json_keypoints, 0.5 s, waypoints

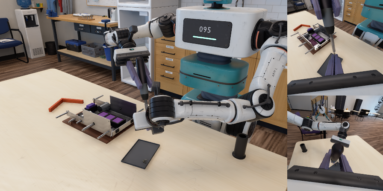R 427 -65 272, 36 79 -50, 91 -42 0, 30. L 450 -22 126, -48 -57 -67, -80 59 7, 2. Base. Camera 990 442 577, -67 -61 -42, -67 74 -1
{"right": {"points": [383.8, -159.3, 331.8, 404.7, -54.4, 272.0, 449.8, -75.1, 272.0]}, "left": {"points": [507.7, 45.8, 205.9, 441.5, -15.9, 126.5, 458.8, -28.7, 124.9]}, "base": [0.0, 0.0, 0.000]}

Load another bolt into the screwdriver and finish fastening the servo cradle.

{"right": {"points": [383.6, -159.3, 332.4, 418.0, -60.6, 272.7, 436.2, -68.9, 272.8]}, "left": {"points": [508.9, 45.0, 212.3, 442.4, -16.3, 132.8, 458.4, -28.5, 131.3]}, "base": [-0.2, 0.0, 0.000]}
